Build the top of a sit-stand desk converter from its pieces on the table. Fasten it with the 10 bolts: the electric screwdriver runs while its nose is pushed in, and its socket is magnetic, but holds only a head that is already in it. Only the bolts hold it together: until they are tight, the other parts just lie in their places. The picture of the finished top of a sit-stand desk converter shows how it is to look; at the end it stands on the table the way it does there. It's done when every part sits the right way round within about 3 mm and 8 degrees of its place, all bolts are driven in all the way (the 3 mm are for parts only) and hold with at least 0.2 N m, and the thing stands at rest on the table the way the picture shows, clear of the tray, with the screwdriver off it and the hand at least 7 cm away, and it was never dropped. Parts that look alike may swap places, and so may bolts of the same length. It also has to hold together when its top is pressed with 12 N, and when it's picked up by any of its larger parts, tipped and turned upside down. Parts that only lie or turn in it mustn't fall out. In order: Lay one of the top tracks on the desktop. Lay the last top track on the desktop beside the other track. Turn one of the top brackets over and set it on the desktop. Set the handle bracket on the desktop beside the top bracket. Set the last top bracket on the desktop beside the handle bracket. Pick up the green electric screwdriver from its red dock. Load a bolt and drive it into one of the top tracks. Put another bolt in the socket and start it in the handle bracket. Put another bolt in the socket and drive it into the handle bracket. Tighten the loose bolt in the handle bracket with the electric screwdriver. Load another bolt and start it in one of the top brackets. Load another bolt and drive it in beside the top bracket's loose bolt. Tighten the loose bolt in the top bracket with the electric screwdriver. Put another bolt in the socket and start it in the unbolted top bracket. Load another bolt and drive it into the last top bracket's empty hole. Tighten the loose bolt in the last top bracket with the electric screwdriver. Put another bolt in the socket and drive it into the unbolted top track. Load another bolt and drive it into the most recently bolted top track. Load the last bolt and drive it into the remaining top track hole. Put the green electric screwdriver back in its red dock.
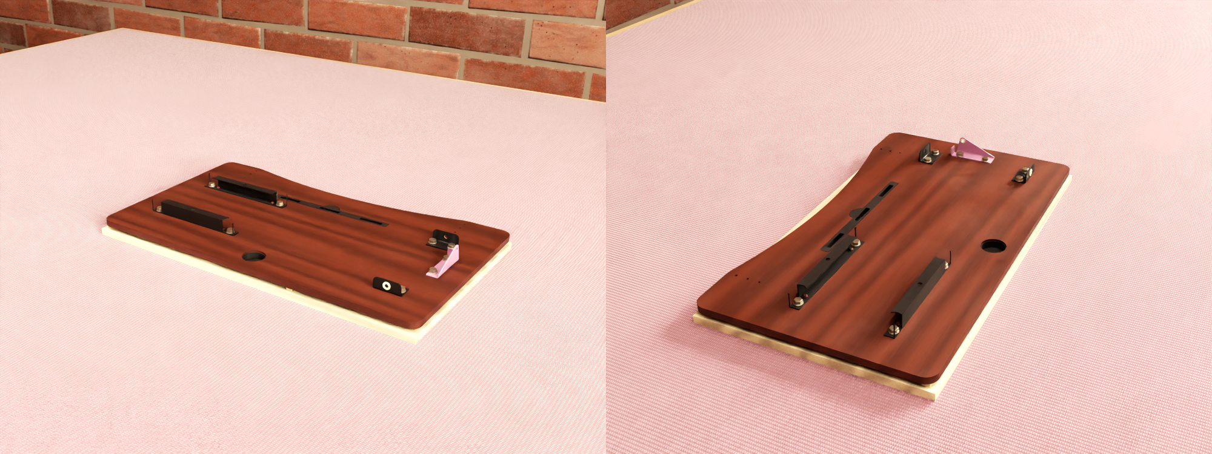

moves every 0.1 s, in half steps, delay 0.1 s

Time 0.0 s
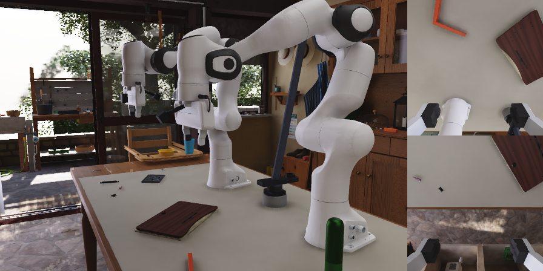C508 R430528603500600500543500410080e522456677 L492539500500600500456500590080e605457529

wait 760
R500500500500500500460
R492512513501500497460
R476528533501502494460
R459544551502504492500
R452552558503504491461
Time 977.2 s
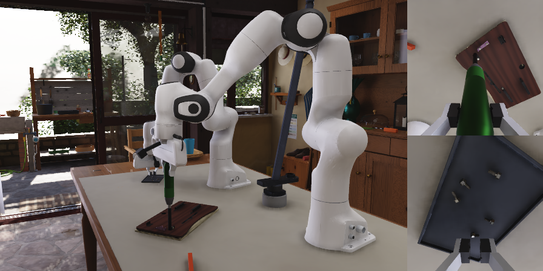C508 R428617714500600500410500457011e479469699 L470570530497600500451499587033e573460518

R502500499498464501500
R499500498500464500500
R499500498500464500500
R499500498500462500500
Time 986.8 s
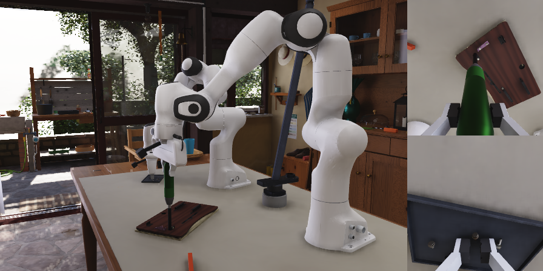C508 R427620708499600499486501599011e492478728 L470570530497600500451499587033e573460518

hold
hold
hold
hold
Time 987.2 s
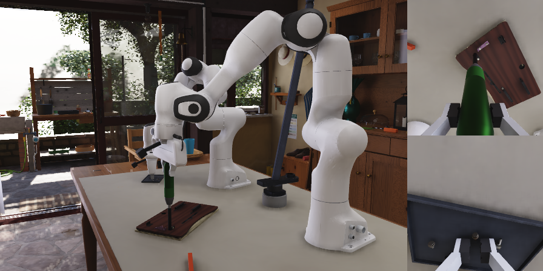C508 R427620708499600499486501599011e492478728 L470570530497600500451499587033e573460518

R500502500500500500489
hold
R500500500
hold
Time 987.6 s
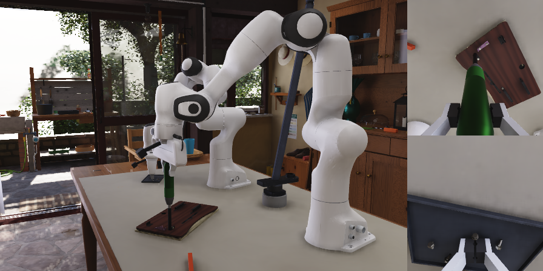C508 R427620708499600499486501599002e491479728 L470570530497600500451499587033e573460518

hold
hold
hold
hold
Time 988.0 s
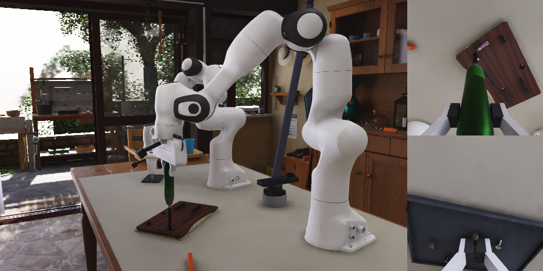C508 R427620709499600499486501599002e492479728 L470570530497600500451499587033e573460518

hold
hold
hold
hold
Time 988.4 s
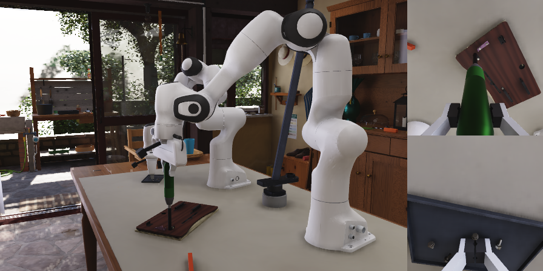C508 R427620709499600499486501599002e492479728 L470570530497600500451499587033e573460518

hold
hold
hold
hold
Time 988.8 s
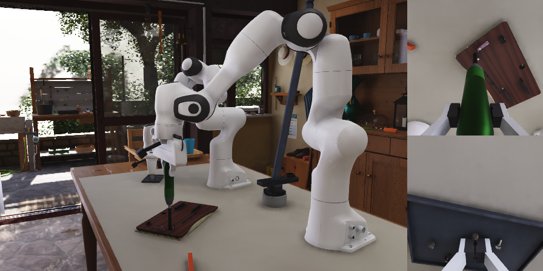C508 R427620709499600499486501599002e492479728 L470570530497600500451499587033e573460518

hold
hold
hold
hold
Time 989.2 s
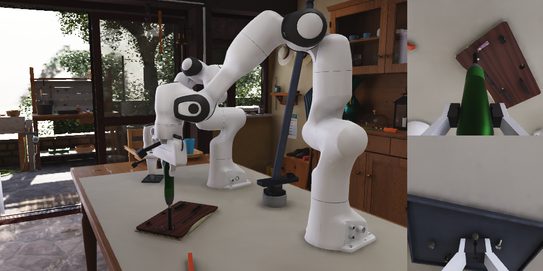C508 R427620709499600499486501599002e492479728 L470570530497600500451499587033e573460518

hold
hold
hold
hold
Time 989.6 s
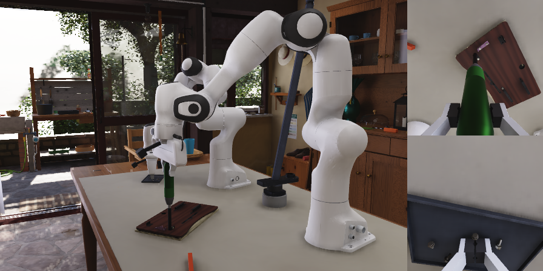C508 R427620709499600499486501599002e492479728 L470570530497600500451499587033e573460518

hold
hold
hold
hold
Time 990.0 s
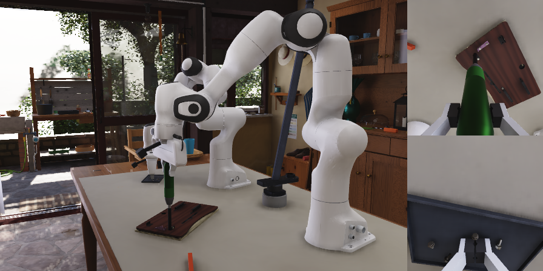C508 R427620709499600499486501599002e492479728 L470570530497600500451499587033e573460518

hold
hold
R500496500
R500474500
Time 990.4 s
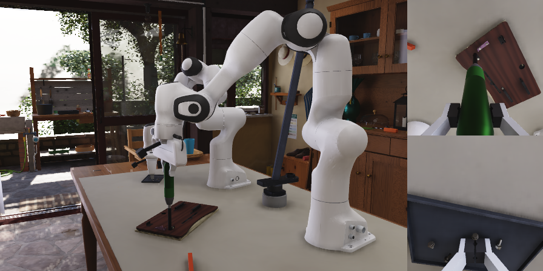C508 R427620708499600499486501599002e492479728 L470570530497600500451499587033e573460518

R498450497500502500500
R490448481499512496500
R482460462499524491500
R477472451499532491500
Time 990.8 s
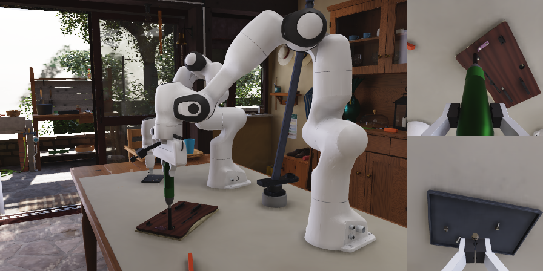C508 R426611706501600499492502600002e495472722 L470570530497600500451499587033e573460518

R473480448499536491500e486496486
R472484447498536489500
R472486447498534489500
R472484447501534490500
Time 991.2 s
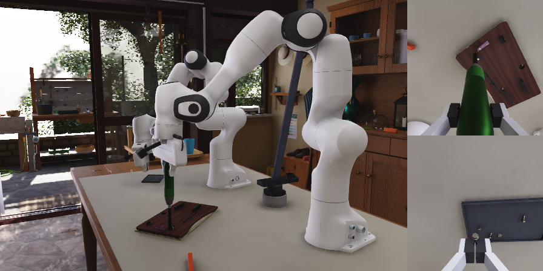C508 R420607695508600497519502598002e493471718 L470570530497600500451499587033e573460518

R475486447501534490500
R473486448501534490500
R475490447501534490500
R478490445502534489500
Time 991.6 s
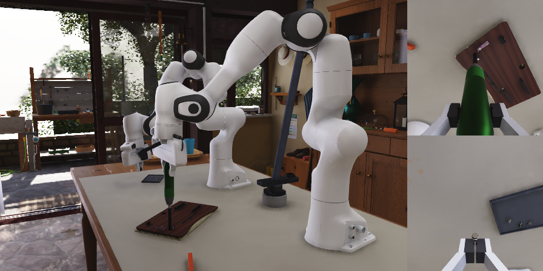C508 R414604682515599494548498588002e486472714 L470570530497600500451499587033e573460518

R483492444504534488500
R488492446504534488500
R493494445504534488500
R496494443504534488500
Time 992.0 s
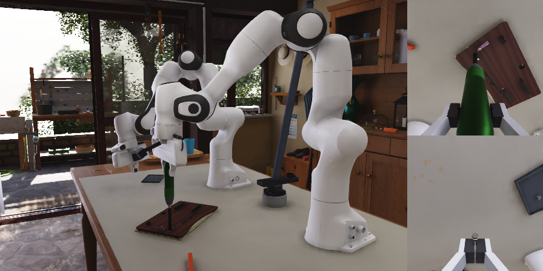C508 R412602672522597492566491574002e482472711 L470570530497600500451499587033e573460518

R502496441506534487500
R506496441507534488500
R509500441507534488500
R509500441507534488500
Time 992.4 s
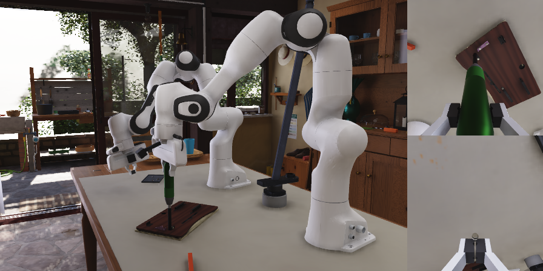C508 R413602658529595490584480551002e476473705 L470570530497600500451499587033e573460518

R508500440507532486500
R508498440507532486500
R509498441508532487500
R509498441510532486500
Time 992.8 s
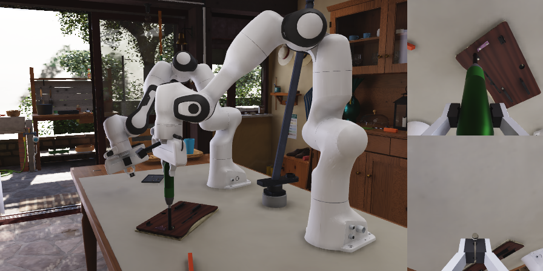C508 R415602646536592487591468527002e471475700 L470570530497600500451499587033e573460518

R510500438510532486500e475514483
R507502438510532486500
R510502438512532485500
R510500438512530485500
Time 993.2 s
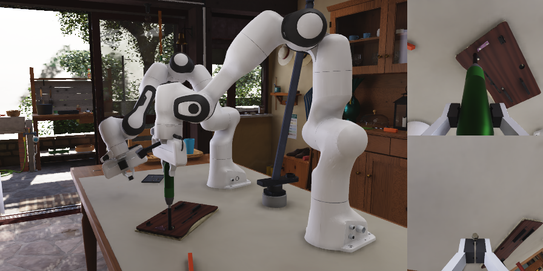C508 R417602632543589485590457500002e466478696 L470570530497600500451499587033e573460518

R510498438512530485500
R508500440512532485500
R508500440513530484500
R508500440514530486500
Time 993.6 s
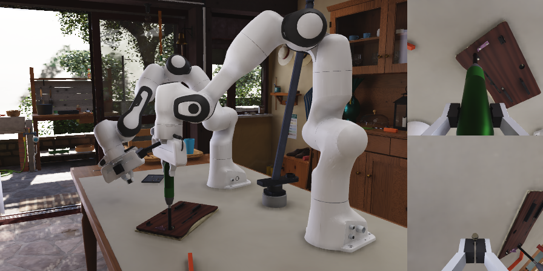C508 R419602621549586483583449478002e463480691 L470570530497600500451499587033e573460518

R508498440514530486500
R510498438514530486500
R509498441515528483500
R508498440515528483500
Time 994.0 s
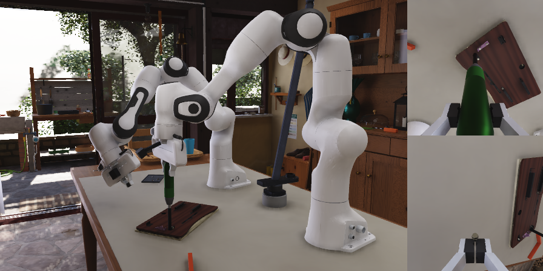C508 R422601606555581481566443451002e458484683 L470570530497600500451499587033e573460518

R508500440516528485500
R510500438518528483500
R510498438518528483500e481524472
R512500442518526483500
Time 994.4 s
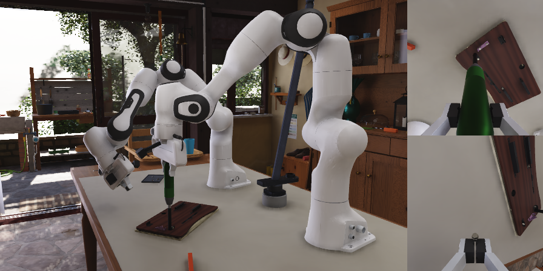C508 R424601593561576479546444431002e454489676 L470570530497600500451499587033e573460518

R516502444518526483500
R521502445520526482500
R522502447520526482500
R529504450520524482500
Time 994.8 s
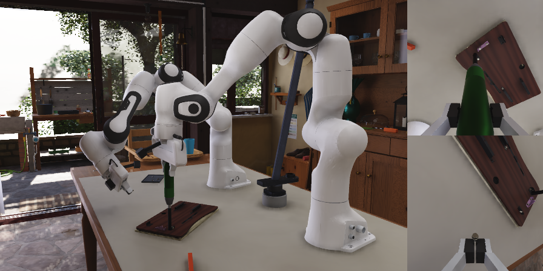C508 R428601581566571477524451416002e452493669 L470570530497600500451499587033e573460518

R533504452520524482500
R537504451520524482500
R539506453521524481500
R541508456522524483500
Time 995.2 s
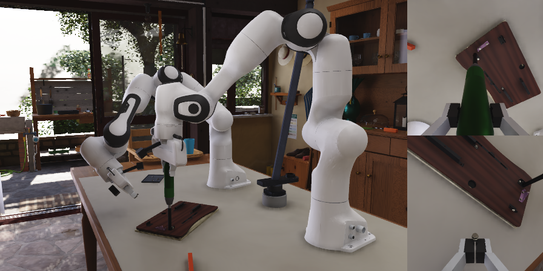C508 R436602571571565475501464407002e451495662 L470570530497600500451499587033e573460518

R541506456522522483500
R542506455521522481500
R541506456523522480500
R542508458524522482500
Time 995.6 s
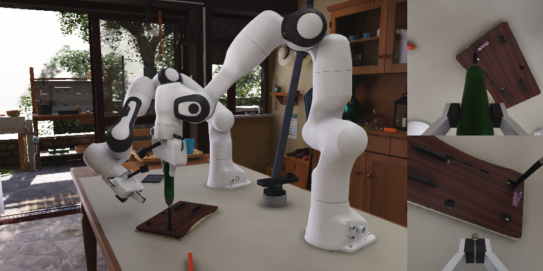C508 R445604561576560473480482404002e451498656 L470570530497600500451499587033e573460518

R543510457522520483500
R546524460517516486500e495526477
R546538467512510490500
R539544479506506494500
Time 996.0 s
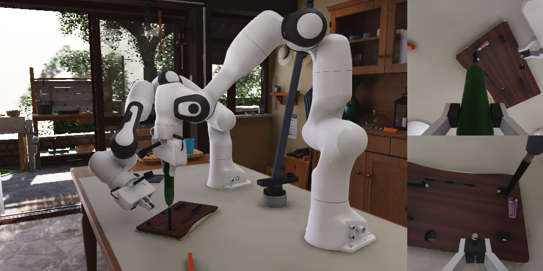C508 R454609553579555472468498405002e451503650 L470570530497600500451499587033e573460518

R530538487
R514524496
R506512498
R500506500
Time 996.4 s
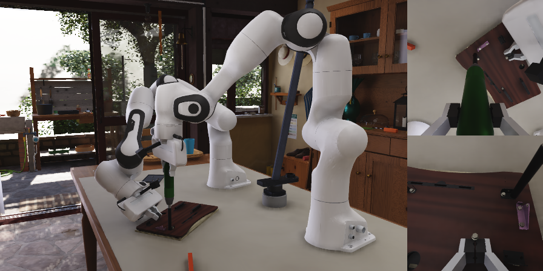C508 R458614551579554472467499406002e450506648 L470570530497600500451499587033e573460518

R500506500
R500506500
R500508500
L500492500
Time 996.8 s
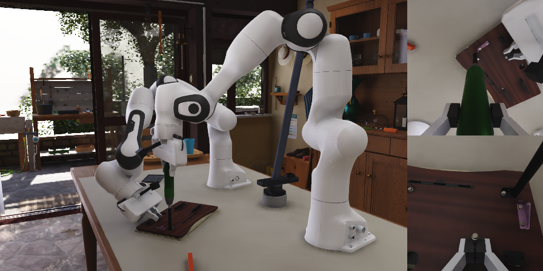C508 R458615551579554472467499406002e450507648 L470570530497600500451499587033e573460518

L501484502
L502480506
L503486512
L509496518
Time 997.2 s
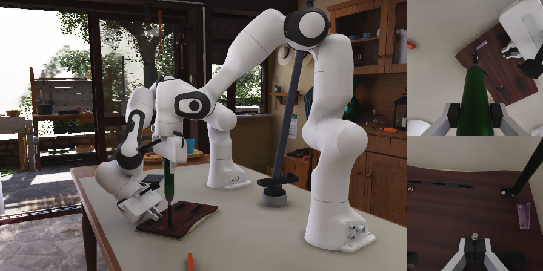C508 R458615551579554472467499406002e450507648 L471567532497600500451498587033e575459519

L510500519
L506500513
L502498503
hold
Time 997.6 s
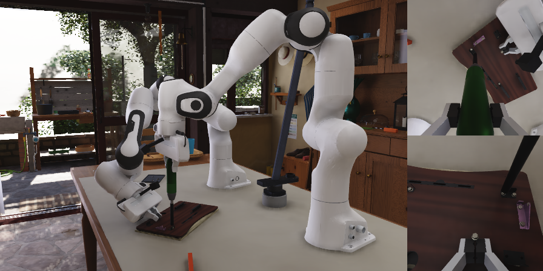C508 R458615551579554472467499406002e450507648 L472567534497600500451498587033e576459519

hold
hold
hold
hold
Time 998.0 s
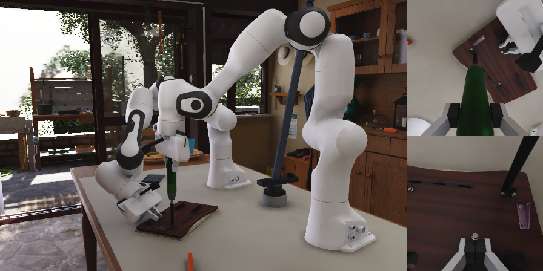C508 R458615551579554472467499406002e450507648 L472567534497600500451498587033e576459519

hold
hold
hold
hold
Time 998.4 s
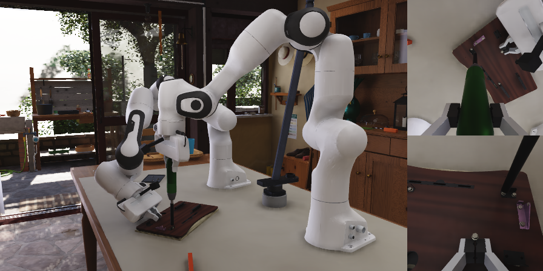C508 R458615551579554472467499406002e450507648 L472567534497600500451498587033e576459519

hold
hold
hold
hold
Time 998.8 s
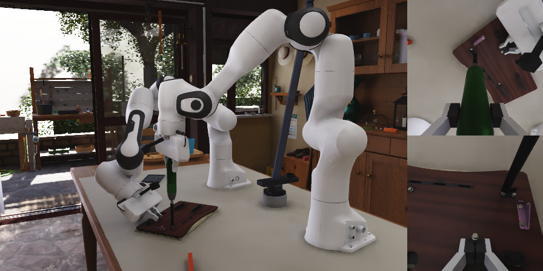C508 R458615551579554472467499406002e450507648 L472567534497600500451498587033e576459519

hold
hold
hold
hold
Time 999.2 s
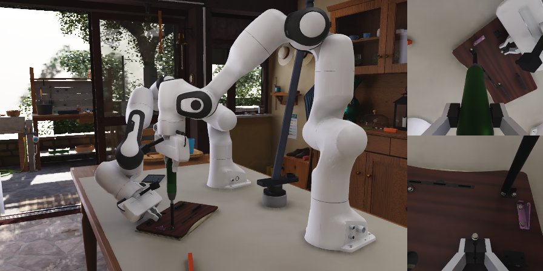C508 R458615551579554472467499406002e450507648 L472567534497600500451498587033e576459519

hold
hold
hold
hold
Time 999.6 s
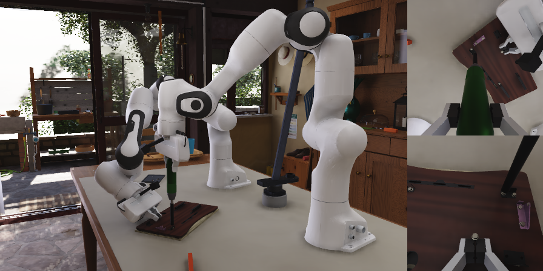C508 R458615551579554472467499406002e450507648 L472567534497600500451498587033e576459519

hold
hold
hold
hold
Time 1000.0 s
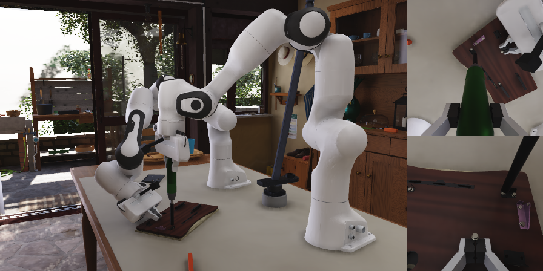C508 R458615551579554472467499406002e450507648 L472567534497600500451498587033e576459519

hold
hold
hold
hold
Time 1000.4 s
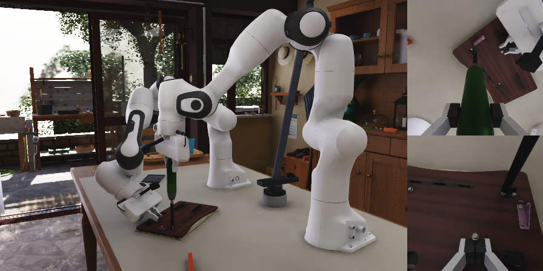C508 R458615551579554472467499406002e450507648 L472567534497600500451498587033e576459519

hold
hold
hold
hold
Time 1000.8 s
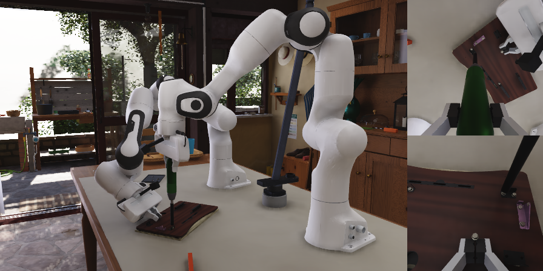C508 R458615551579554472467499406002e450507648 L472567534497600500451498587033e576459519

hold
hold
hold
hold
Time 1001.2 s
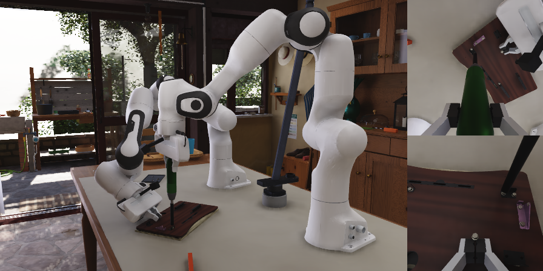C508 R458615551579554472467499406002e450507648 L472567534497600500451498587033e576459519

hold
hold
hold
hold
